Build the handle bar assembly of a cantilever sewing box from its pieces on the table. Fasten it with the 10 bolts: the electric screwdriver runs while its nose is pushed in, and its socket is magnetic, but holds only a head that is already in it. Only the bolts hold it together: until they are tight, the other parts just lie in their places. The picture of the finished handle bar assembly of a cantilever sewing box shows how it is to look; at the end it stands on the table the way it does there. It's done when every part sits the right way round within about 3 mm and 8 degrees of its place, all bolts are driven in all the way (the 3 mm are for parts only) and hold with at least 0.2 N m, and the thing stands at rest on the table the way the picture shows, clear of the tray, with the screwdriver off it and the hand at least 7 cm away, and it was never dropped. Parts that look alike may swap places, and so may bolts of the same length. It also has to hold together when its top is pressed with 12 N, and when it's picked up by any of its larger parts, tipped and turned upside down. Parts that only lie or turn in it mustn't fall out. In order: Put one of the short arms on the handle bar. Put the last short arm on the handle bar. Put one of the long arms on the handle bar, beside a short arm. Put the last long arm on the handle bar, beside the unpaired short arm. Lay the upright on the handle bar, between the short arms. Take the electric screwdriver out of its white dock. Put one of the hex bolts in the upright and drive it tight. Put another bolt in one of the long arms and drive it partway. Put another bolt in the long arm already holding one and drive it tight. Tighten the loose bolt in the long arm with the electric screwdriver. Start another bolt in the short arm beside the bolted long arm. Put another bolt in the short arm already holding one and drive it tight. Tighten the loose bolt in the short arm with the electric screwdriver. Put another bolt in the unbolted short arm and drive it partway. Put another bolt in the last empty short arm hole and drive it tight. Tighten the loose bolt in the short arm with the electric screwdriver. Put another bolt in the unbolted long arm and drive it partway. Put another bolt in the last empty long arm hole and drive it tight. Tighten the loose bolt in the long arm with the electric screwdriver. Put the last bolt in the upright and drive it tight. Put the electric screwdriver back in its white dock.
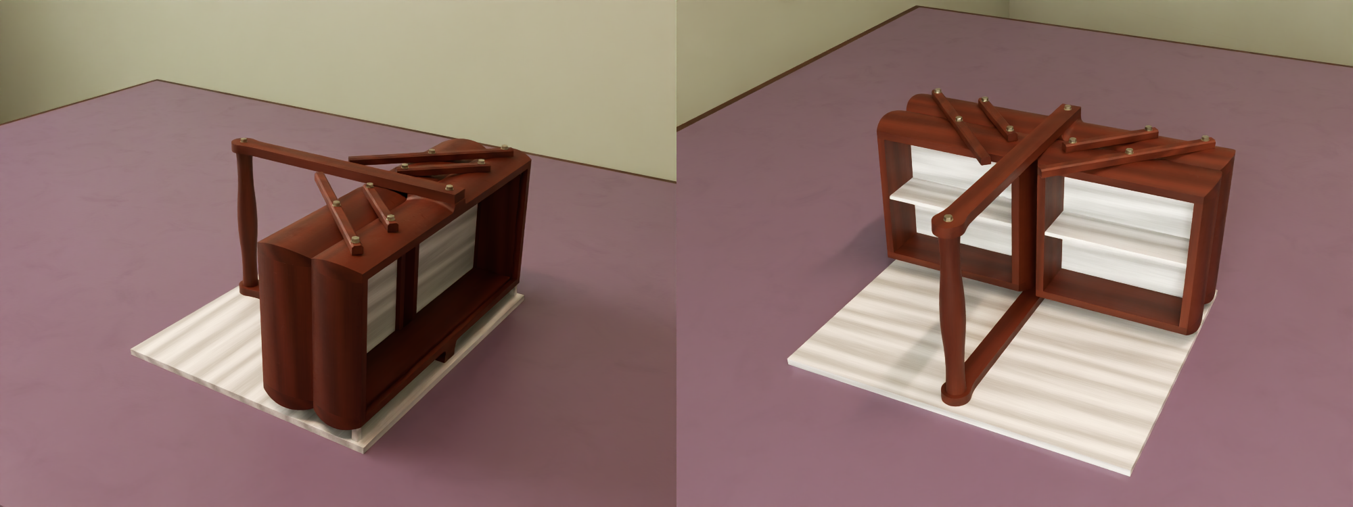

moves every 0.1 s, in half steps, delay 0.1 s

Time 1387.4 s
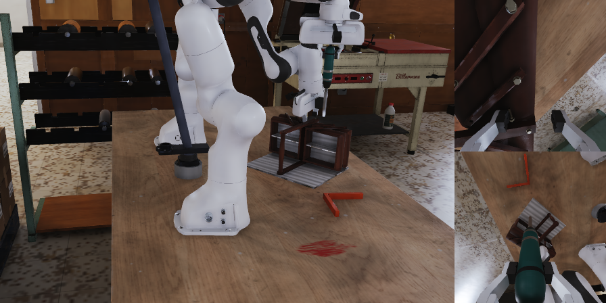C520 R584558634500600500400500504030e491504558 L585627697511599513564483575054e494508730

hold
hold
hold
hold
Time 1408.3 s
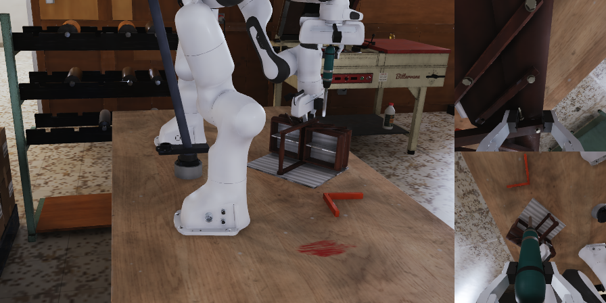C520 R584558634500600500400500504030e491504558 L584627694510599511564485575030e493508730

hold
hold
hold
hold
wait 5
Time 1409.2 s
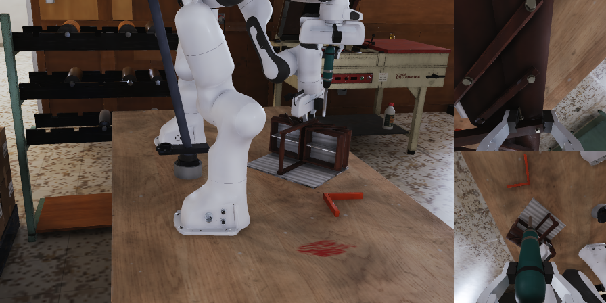C520 R584558634500600500400500504030e491504558 L584627694510599511564485575030e493508730

hold
hold
hold
hold
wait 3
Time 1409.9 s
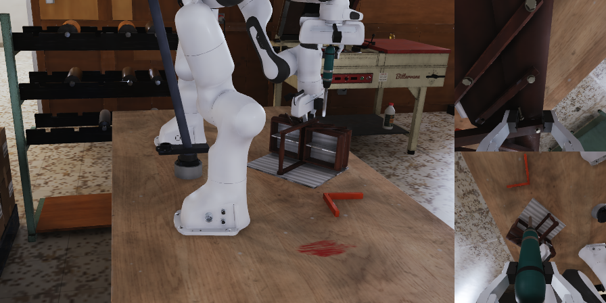C520 R584558634500600500400500504030e491504558 L584627694510599511564485575030e493508730

hold
hold
hold
hold
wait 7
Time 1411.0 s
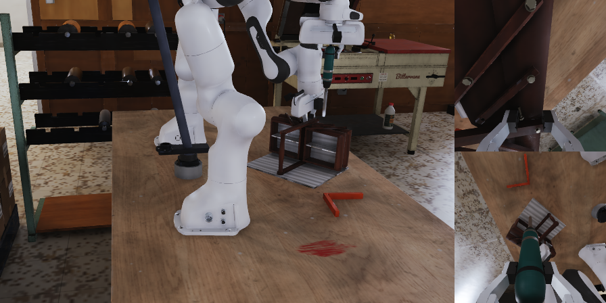C520 R584558634500600500400500504030e491504558 L584627694510599511564485575030e493508730

hold
hold
hold
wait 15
L498500500502500500500
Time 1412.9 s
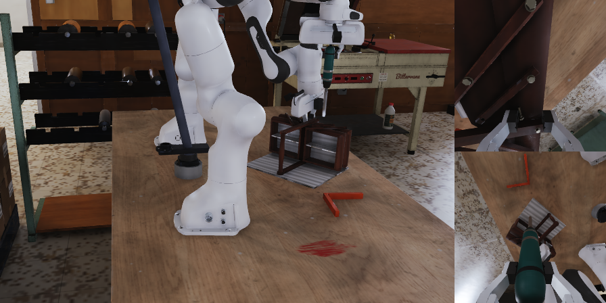C520 R584558634500600500400500504030e491504558 L584627694510599511564485575030e493508730

L497500497502500499500
L497500497
L498500500500502500494
hold
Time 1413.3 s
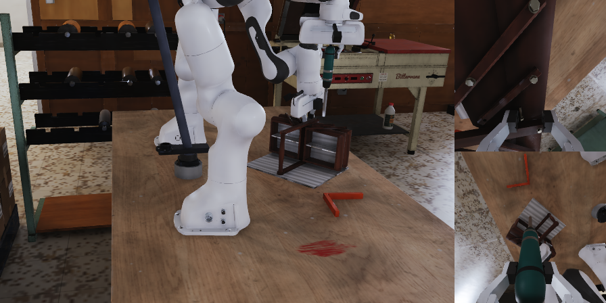C520 R584558634500600500400500504030e491504558 L583627694511599513564483575030e493508730

L500500500500500500500
hold
hold
L499502498
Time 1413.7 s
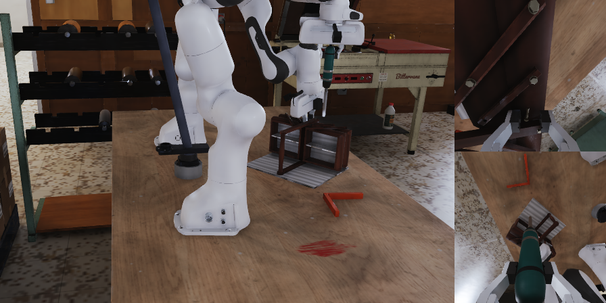C520 R584558634500600500400500504030e491504558 L583627694511599512564484575024e493508730

L497502495500500502500
hold
L499500498498500500494
hold
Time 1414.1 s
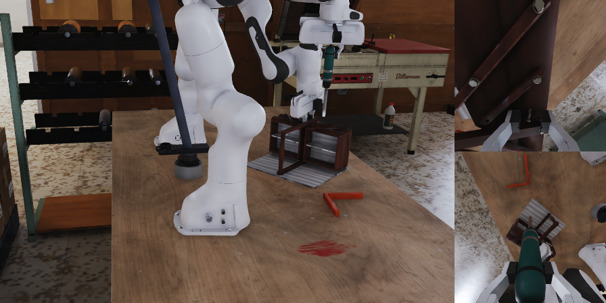C520 R584558634500600500400500504030e491504558 L583627694510599512564484575024e493508730

L500500500500500500500
hold
hold
L498500500
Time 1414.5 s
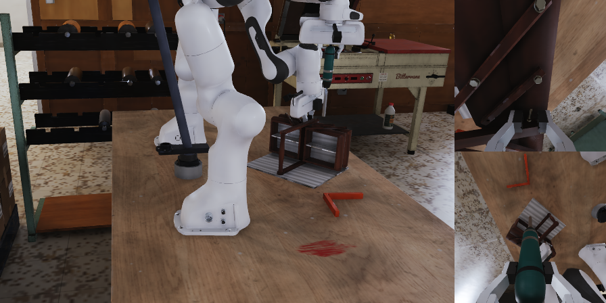C520 R584558634500600500400500504030e491504558 L583627693510599512564485575018e493508730

L497500497502500499500
hold
L499500498500500500494
hold
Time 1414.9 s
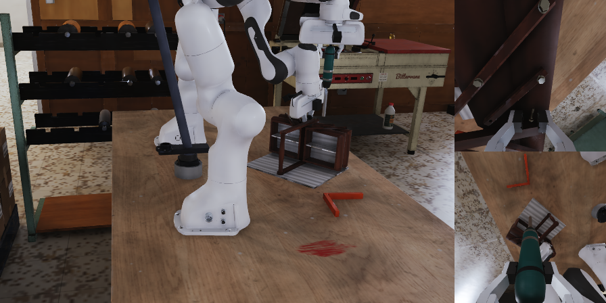C520 R584558634500600500400500504030e491504558 L582627693511599513564483575018e493508729

L500500500500500500500
hold
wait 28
L500500500500500500488
hold
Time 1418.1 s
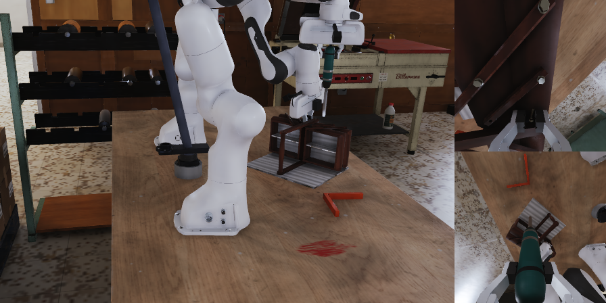C520 R584558634500600500400500504030e491504558 L582627693511599513564484575012e493508730

hold
hold
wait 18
L500498500
L500494500
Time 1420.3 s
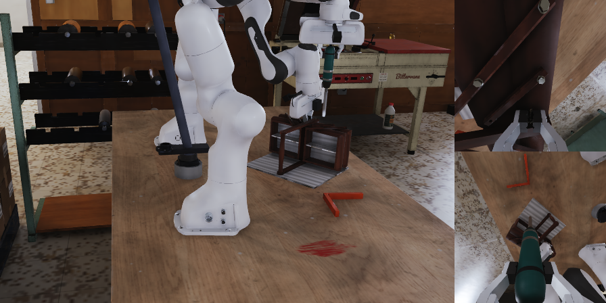C520 R584558634500600500400500504030e491504558 L582627693511599513564484575006e493508730

L500492500
L500490500
L502488500
L502484499
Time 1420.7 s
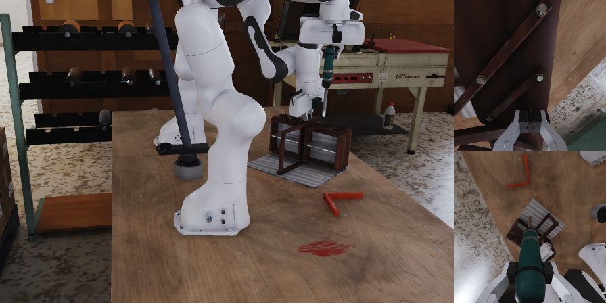C520 R584558634500600500400500504030e491504558 L582626693510599513564484575006e492507730

L500484500
L500484500
hold
L500496500
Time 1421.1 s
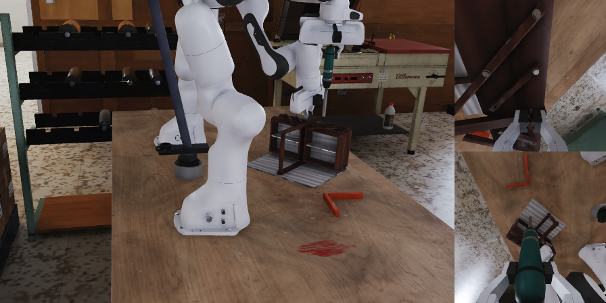C520 R584558634500600500400500504030e491504558 L582622693511599513564484575006e489507730

hold
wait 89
L500492500
L500480500
L500474516500498500500
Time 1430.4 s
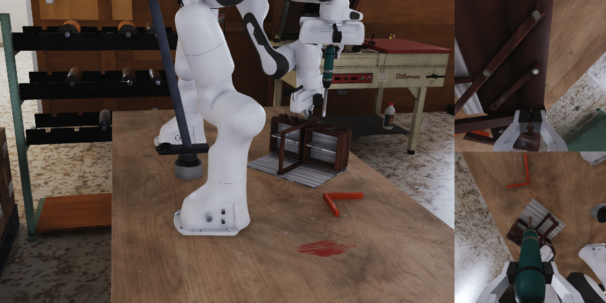C520 R584558634500600500400500504030e491504558 L582622693510599513564484575006e489506730

L500480539
L501498570498490500500
L499516593496482499500
L498530605496474499500
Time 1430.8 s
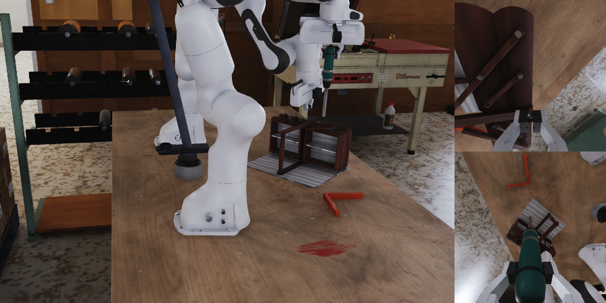C520 R584558634500600500400500504030e491504558 L582618701510599513562484577006e484505731

L500532605494468499500
L498532607494464499500
L495530608494462499500
L495530608494462499500
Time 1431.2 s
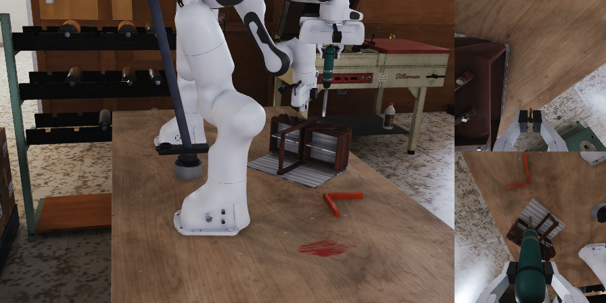C520 R584558634500600500400500504030e491504558 L582625723509599510543487589006e485505735

L498530607494464499500
L500532605496464501500
L502532606496462501500
L502530606496462499500
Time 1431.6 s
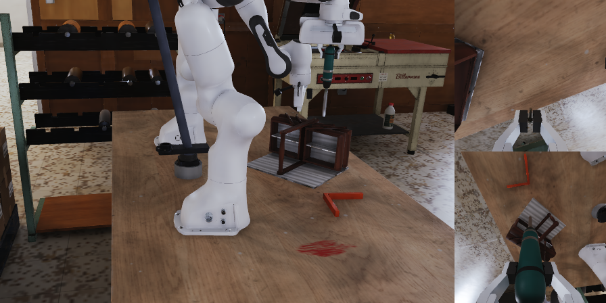C520 R584558634500600500400500504030e491504558 L581631745506599508517491598006e489506740

L500526605496462499500
L501528603496462499500
L499532601496462501500
L499534603496464501500
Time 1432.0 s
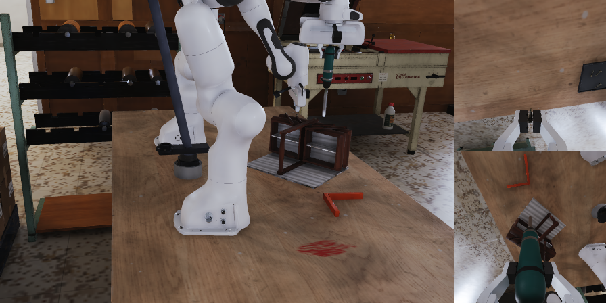C520 R584558634500600500400500504030e491504558 L582637768504600506489495599006e496509746

L500530605496464501500
L499530609496462501500
L500530607498462501500
L500530607498462501500
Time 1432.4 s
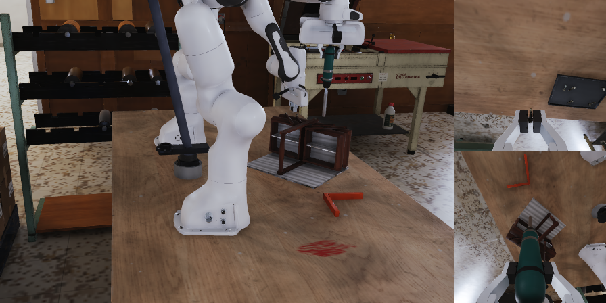C520 R584558634500600500400500504030e491504558 L582644790502600502462499593006e504514754

L501528603498464500500
L499530603498468501500
L501530601500474502500
L499538584500482500500e532542535
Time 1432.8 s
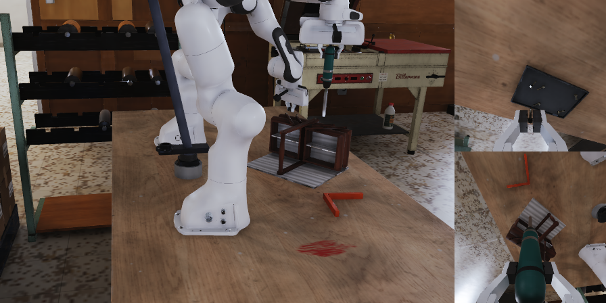C520 R584558634500600500400500504030e491504558 L582650809501600501441500581006e511521763

L497546559500490498500
L498544531
L501532513
L504518501
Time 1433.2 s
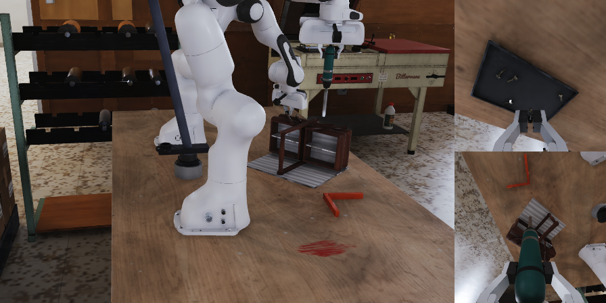C520 R584558634500600500400500504030e491504558 L581659826500600500432500573006e517530770

hold
hold
hold
L498500500
hold
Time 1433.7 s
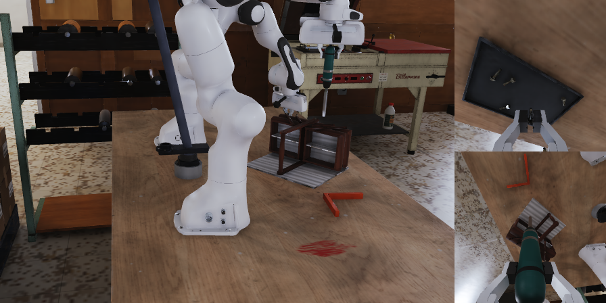C520 R584558634500600500400500504030e491504558 L582661826500600500432500574006e518531771

L500500500
hold
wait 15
L498506501
L498510501
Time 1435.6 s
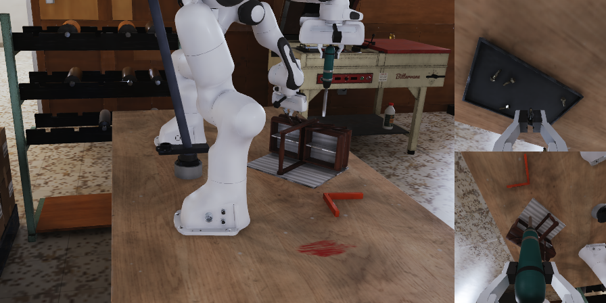C520 R584558634500600500400500504030e491504558 L582662826500600500432500574006e518531771

L498512501
L500510502
L500508502
L500504500
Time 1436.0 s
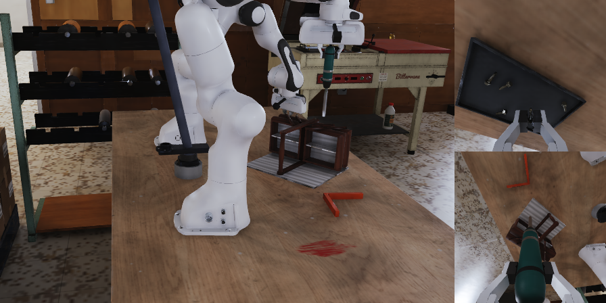C520 R584558634500600500400500504030e491504558 L581664826500600500432500574006e519532772

L500502500
L500502500
L500504500
hold
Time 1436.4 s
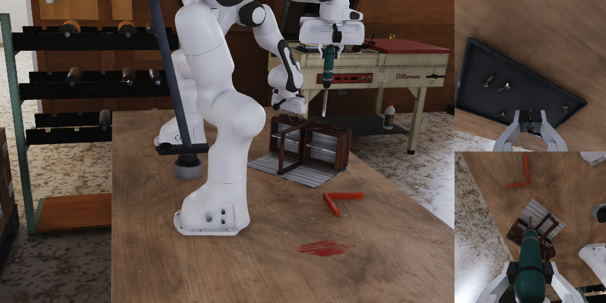C520 R584558634500600500400500504030e491504558 L581665826500600500432500574006e519533772

L500502500
L500502500
hold
L500504500
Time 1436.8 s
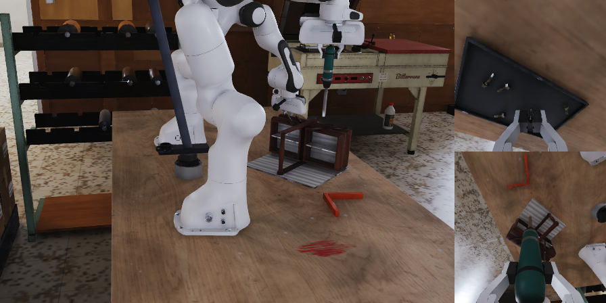C520 R584558634500600500400500504030e491504558 L581665826500600500432500574006e519533772

hold
hold
L500502500
hold
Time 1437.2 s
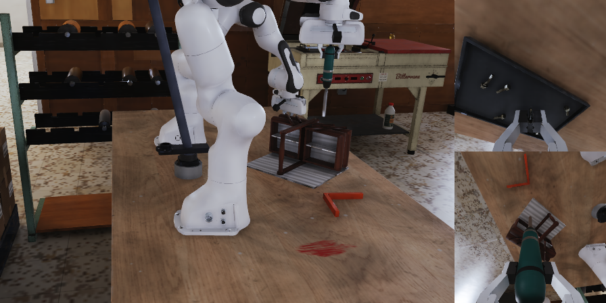C520 R584558634500600500400500504030e491504558 L581665826500600500432500574006e519534772

hold
L500502500
hold
hold
